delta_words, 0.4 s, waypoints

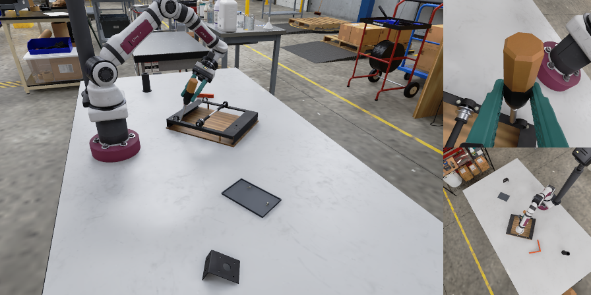R -119 414 1054, -47 57 -68, -88 -38 29, 30. Camera 575, 1 52 86, 100 -1 0

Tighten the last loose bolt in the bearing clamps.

R up 8 tipaway 0 close 29
